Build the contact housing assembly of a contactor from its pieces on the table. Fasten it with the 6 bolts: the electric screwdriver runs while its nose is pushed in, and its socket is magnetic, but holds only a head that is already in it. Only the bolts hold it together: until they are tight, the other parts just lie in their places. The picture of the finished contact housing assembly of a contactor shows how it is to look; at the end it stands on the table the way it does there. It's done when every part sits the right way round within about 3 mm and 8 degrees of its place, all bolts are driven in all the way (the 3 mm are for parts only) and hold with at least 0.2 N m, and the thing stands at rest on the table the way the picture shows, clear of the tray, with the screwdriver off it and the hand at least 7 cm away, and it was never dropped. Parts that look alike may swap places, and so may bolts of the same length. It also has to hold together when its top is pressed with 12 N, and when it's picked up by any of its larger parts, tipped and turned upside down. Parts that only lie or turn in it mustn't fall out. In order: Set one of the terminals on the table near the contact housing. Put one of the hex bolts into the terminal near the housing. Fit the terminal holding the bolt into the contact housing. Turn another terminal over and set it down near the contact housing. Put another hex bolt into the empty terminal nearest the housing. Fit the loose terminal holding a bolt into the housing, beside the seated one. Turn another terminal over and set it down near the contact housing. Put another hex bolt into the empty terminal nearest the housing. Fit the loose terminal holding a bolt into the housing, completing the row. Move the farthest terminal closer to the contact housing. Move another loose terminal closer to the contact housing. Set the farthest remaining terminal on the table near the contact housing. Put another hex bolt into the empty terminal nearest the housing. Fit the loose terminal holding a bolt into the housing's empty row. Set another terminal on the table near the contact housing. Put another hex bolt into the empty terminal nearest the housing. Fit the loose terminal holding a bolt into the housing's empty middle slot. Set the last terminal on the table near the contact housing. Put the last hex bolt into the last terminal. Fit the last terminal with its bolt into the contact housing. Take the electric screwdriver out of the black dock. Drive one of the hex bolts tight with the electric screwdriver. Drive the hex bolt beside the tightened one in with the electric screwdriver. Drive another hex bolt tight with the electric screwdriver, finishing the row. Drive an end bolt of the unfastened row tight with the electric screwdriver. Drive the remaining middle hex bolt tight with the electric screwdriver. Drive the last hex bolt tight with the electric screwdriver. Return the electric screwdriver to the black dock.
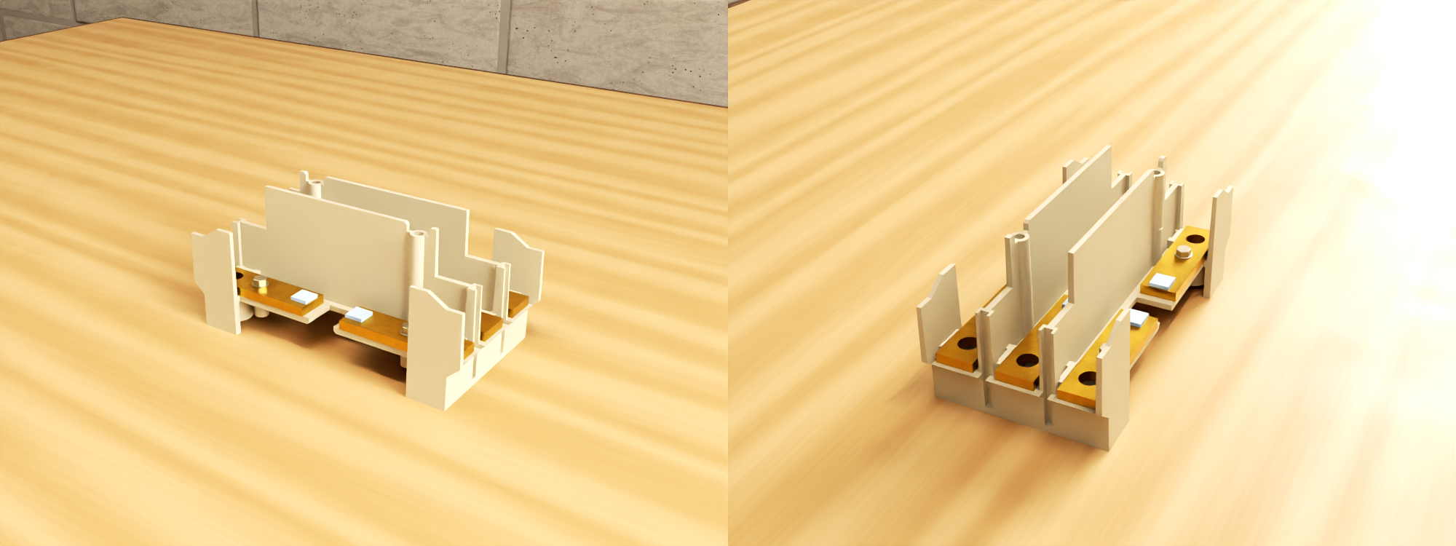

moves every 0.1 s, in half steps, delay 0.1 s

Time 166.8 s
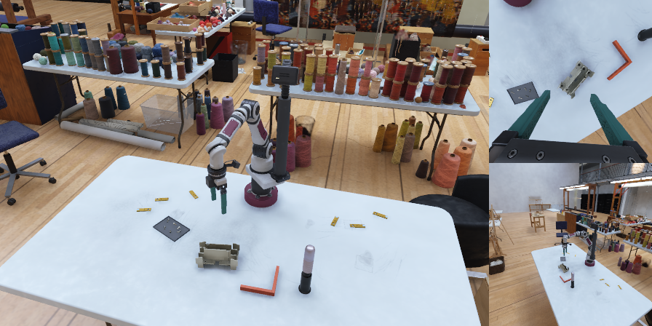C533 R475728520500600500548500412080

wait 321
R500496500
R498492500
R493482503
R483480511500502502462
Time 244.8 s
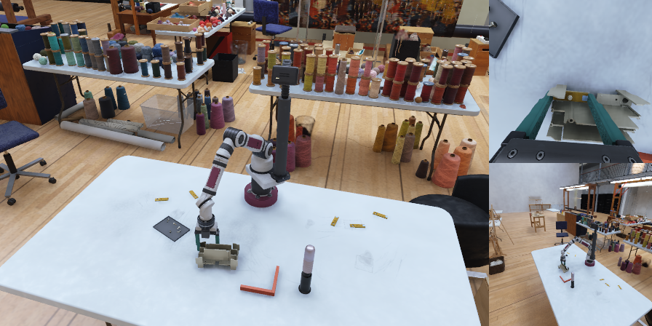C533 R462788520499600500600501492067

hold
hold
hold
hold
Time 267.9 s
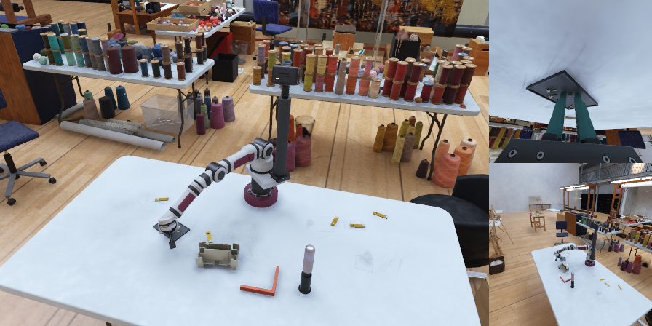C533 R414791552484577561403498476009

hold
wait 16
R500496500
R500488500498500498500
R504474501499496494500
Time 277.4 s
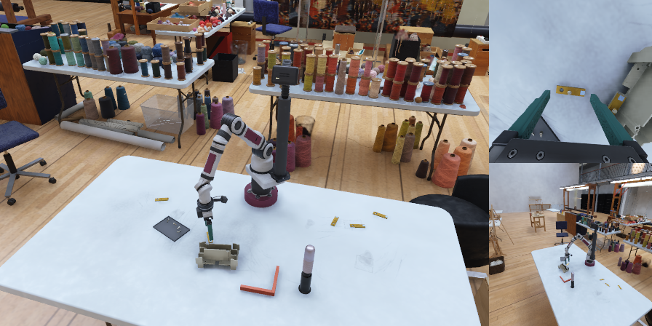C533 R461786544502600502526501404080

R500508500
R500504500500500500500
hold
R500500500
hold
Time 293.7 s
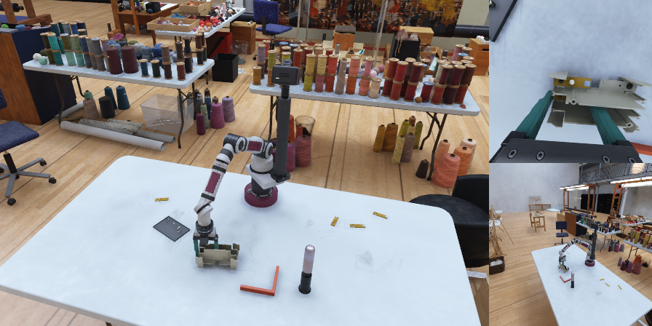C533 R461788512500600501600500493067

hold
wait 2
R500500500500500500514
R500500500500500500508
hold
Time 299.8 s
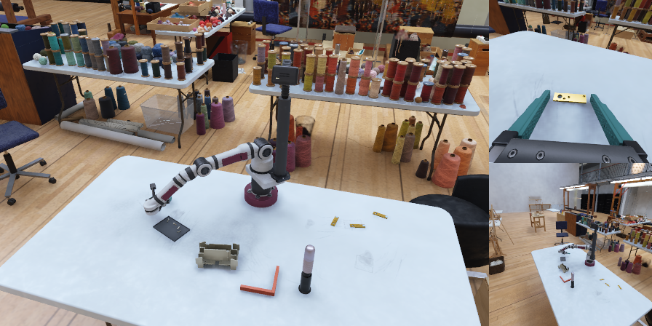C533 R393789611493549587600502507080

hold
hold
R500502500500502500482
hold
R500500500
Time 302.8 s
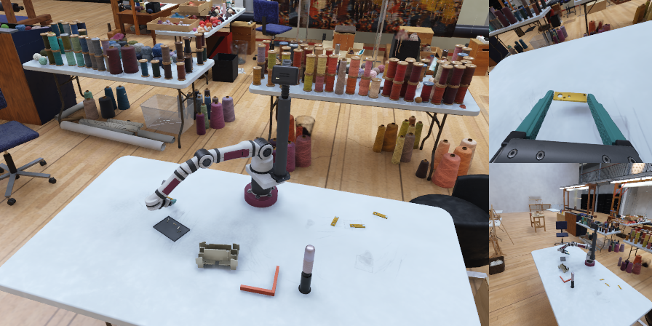C533 R406781601504557582586540468067

R587490444498584569500
R585494446503586566500
R580496447506588562500
R576498448510590561500
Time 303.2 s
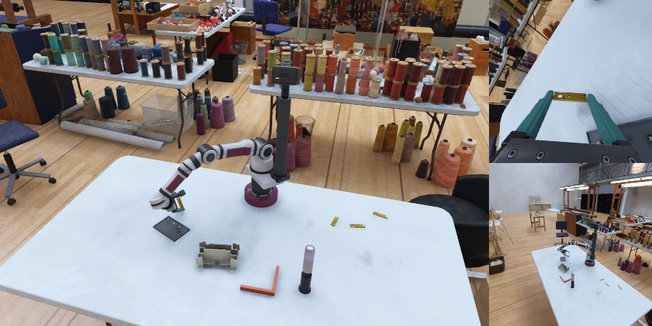C533 R424780589521564574528569433067

R569500451515590558500
R565502452520592553500
R561502451524592550500
R555500450529592549500
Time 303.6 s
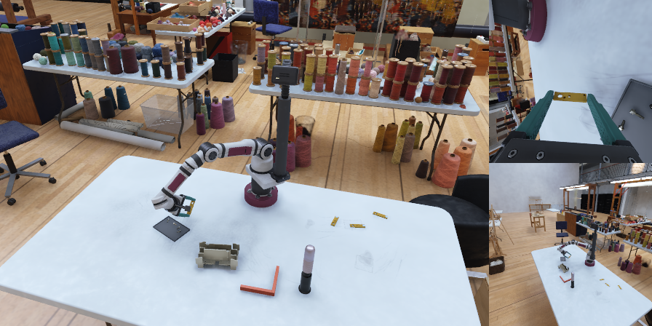C533 R439780577539568562450572453067

R550502447532594545500
R546504444537594540500
R543504441542594535500
R540506437546592532500
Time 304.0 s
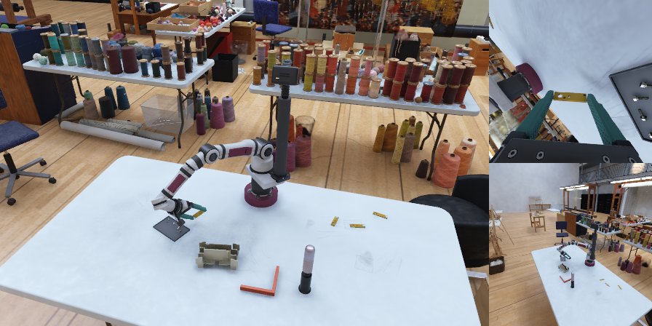C533 R448780567553568550419558507067

R536508434549590529500
R534510434554590523500
R532512435557586520500
R529520441554578513500
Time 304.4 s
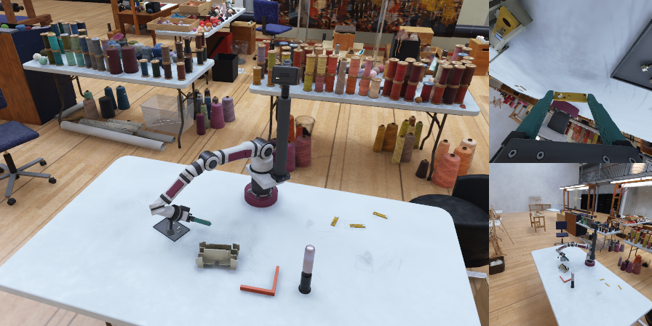C533 R456782554568564536436528572067

R525528450547564508500
R517536465532544505500
R510536480518524504500
R504530493508510502500
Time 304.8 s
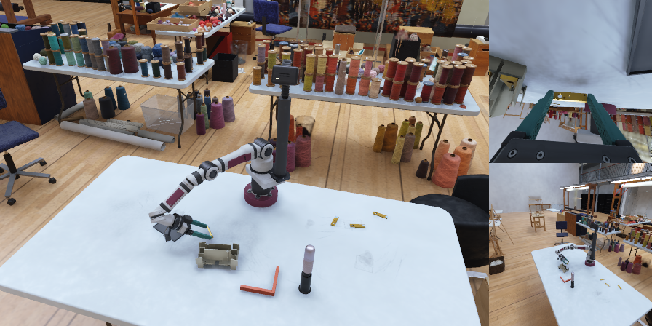C533 R460787546576559526468500595067

R500520498
R500512500
R500508500
hold
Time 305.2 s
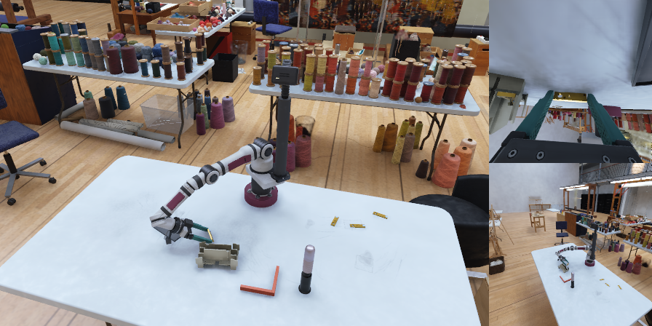C533 R461791545577559526470498595067

hold
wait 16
R500500500498500500514
hold
R500500500500500500500
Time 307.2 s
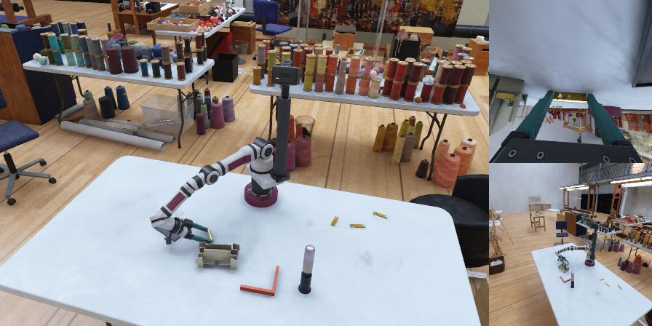C533 R461791545577559525470498595067

hold
hold
hold
R500498500
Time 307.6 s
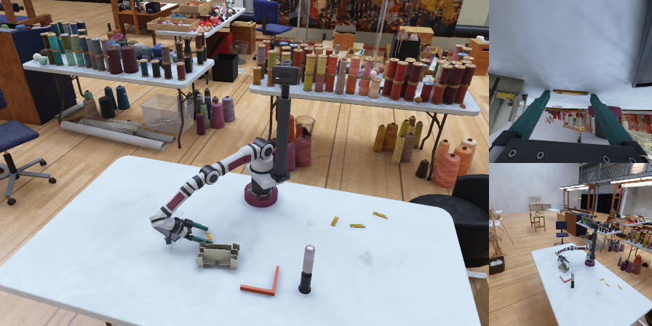C533 R461791545577559525470498595080

R500494500
R498484502496500499500
R495470503490498498500
R486460507473494494460
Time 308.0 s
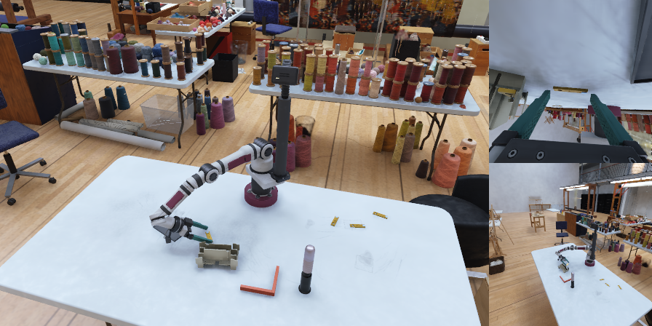C533 R461789545577559524470500595080

R474456515449488489460
R461462521425484489460
R452470525409482494460
R445478528403484505460
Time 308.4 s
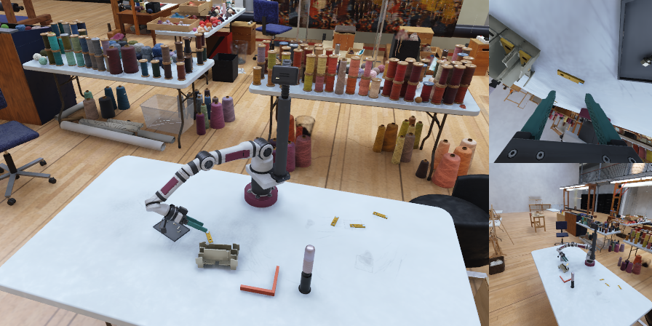C533 R453781549580561502462547580044

R441482527403488515471
R442488525407492524500
R442490525414496533500
R440494524424502543500
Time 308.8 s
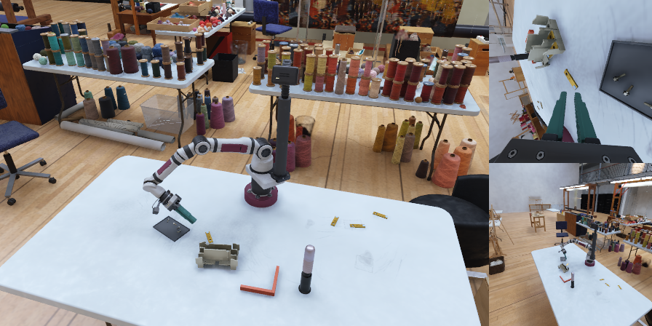C533 R441778553571562466448579533015

R440496524435506550500
R440498524446508556500
R439500526455510560500
R437504528464512564500
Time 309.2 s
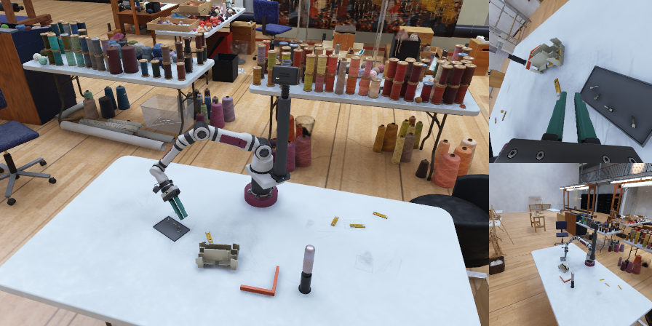C533 R430777557548563439424565507015

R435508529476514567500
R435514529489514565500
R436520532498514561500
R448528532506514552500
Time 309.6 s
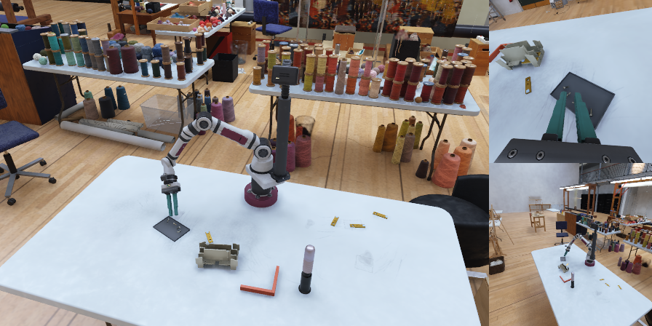C533 R416779562512566426404526508015

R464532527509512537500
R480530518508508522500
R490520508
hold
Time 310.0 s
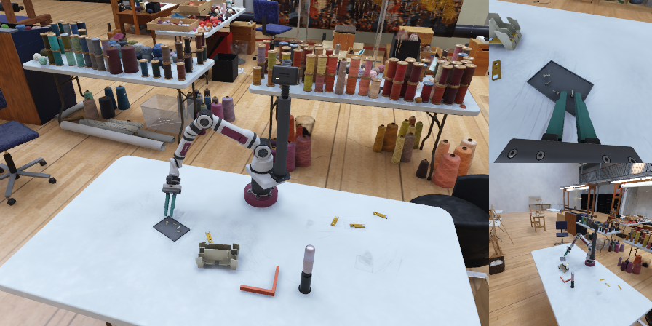C533 R409785568491569428401502515015

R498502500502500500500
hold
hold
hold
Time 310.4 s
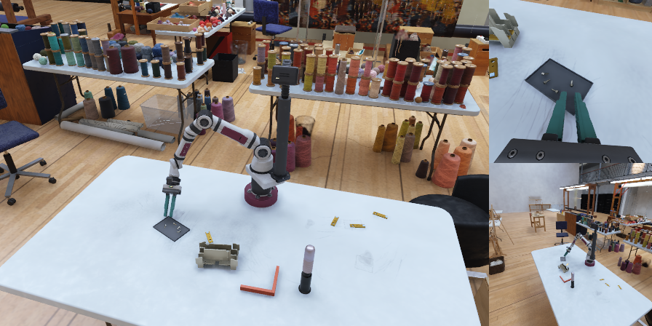C533 R409785568490570429401501515015

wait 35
R500498500
R500492498
R499480494
R497476485500502500500
R492484468
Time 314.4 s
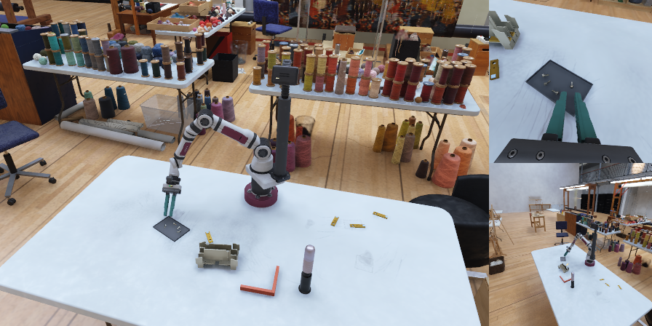C533 R409783567490570429401502515015

R491498455498504500500
R492512458
R494520468500504502500
R495516485
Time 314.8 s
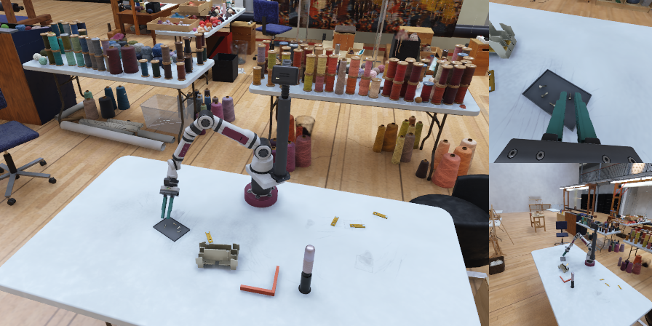C533 R407782560489570429402502517015

R497510495
hold
hold
hold
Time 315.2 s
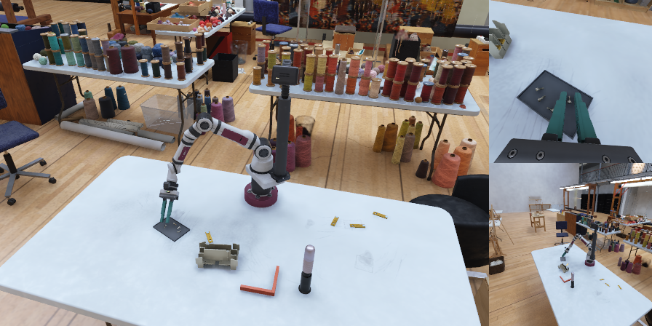C533 R406785557487570429402501518015

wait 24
R500504500
R500510500500498498500
R500516500500496498500
R502518502500496500500
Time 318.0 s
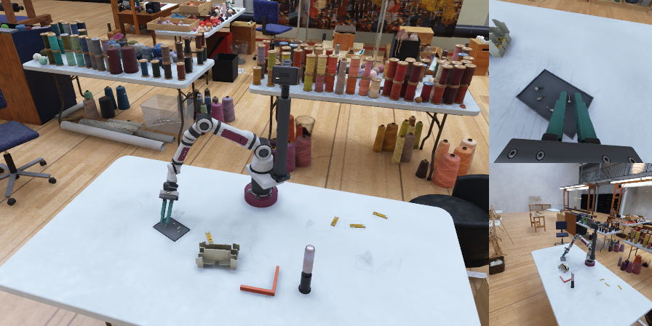C533 R406786557488570429402502517015

R502518502
R500514502500498500500
R500510500
R502506500
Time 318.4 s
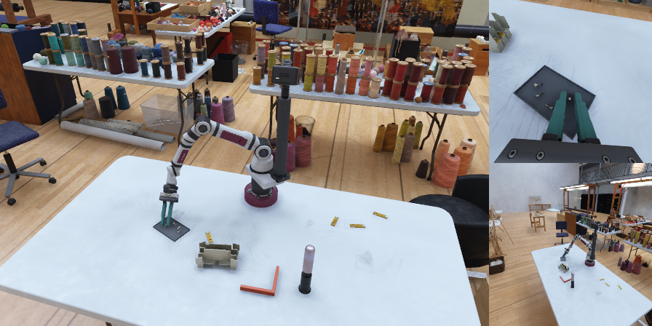C533 R406789558490570429401502515015

hold
R500502500
R500502500500500500485
R500500500
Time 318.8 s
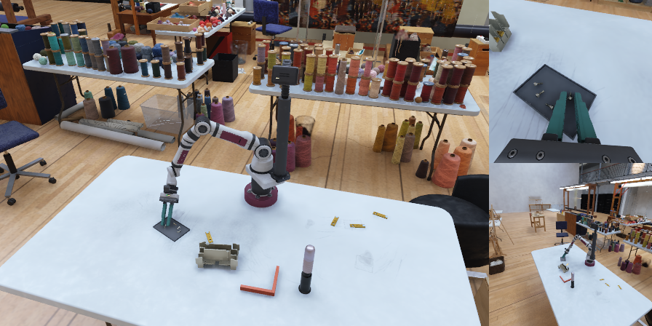C533 R407790558490570429401502515015

hold
hold
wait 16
R500496500
R500488500500498502500
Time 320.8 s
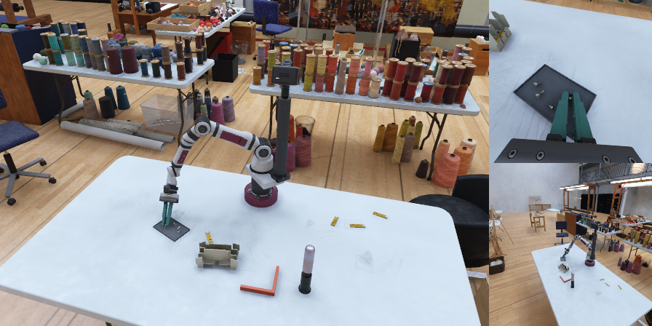C533 R407790558490570429401502515008

R505472497503492507500
R513460495505478513500
R529458490511456525500
R544464485517434538500
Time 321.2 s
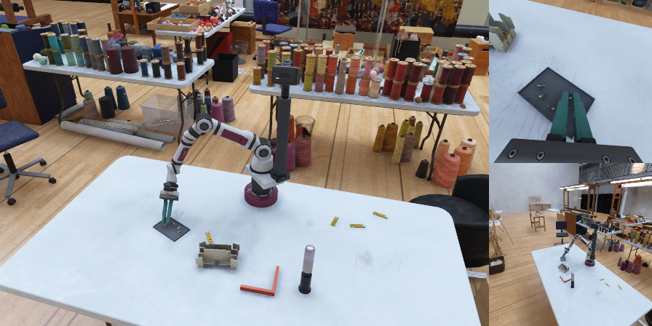C533 R408784557492571430400494505008

R557472479519418547500
R560480476518408551500
R562486476516404552500
R560490478512402551500
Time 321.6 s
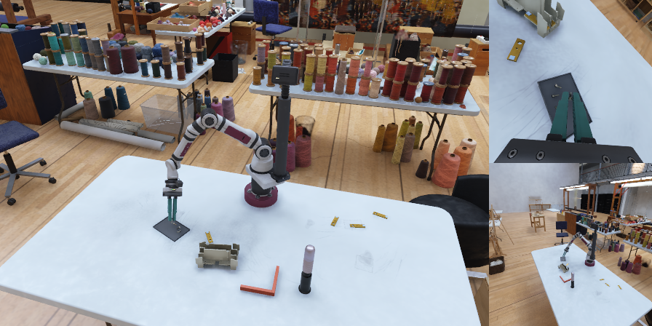C533 R420779553505579439422465449008

R560492478510402549500
R560494476508400549500
R560494476507400546500
R560498478505398544500
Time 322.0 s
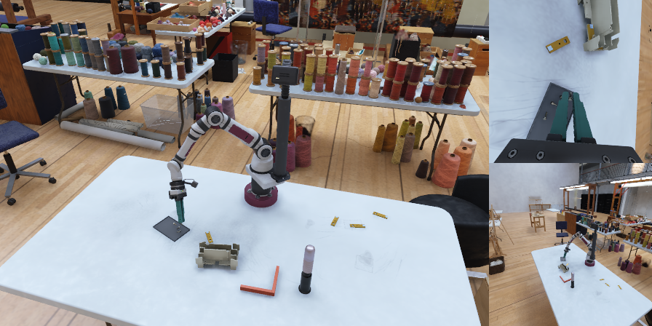C533 R431777549512586450478453414008

R559498480505398544500
R557500479503398544500
R555502481502398539500
R553504480501398537500
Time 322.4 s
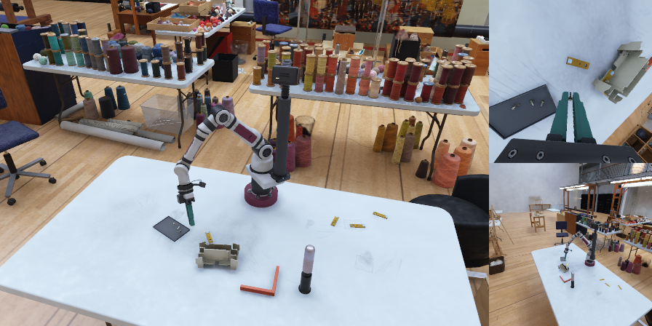C533 R444777545515592464554462425008

R553506478499398536500
R553510478499398535500
R552516478499400533500
R547522479498410528500
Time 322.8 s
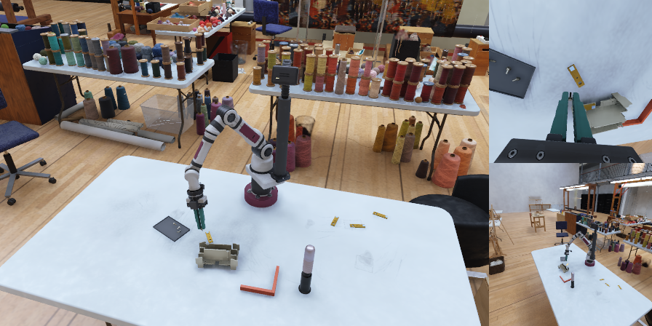C533 R456779541512596476599486493008

R534528485498430522500
R522530490499452514500
R509522494499476506500
R502510498500492502500
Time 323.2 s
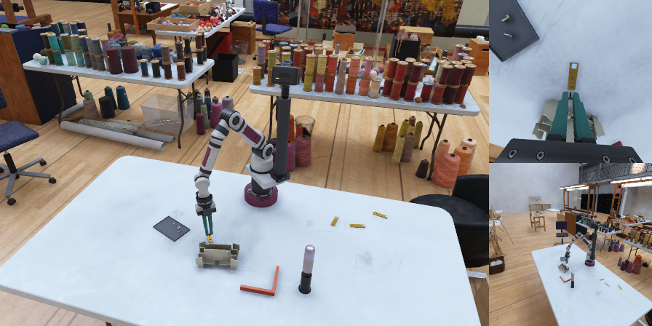C533 R462784539509597480593499536008

R500502500
hold
hold
hold
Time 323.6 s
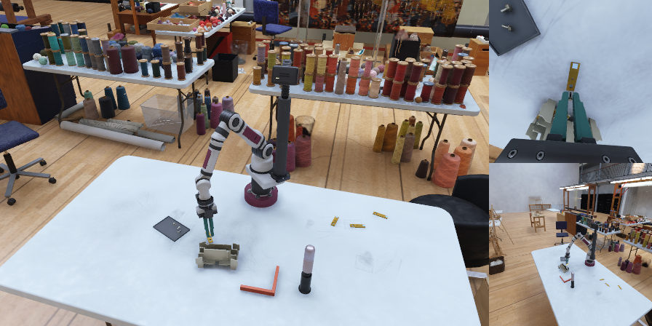C533 R462785538509598480592500539008

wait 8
R500502502
R497502505
R495504513
R491508523501502496500
R488510528
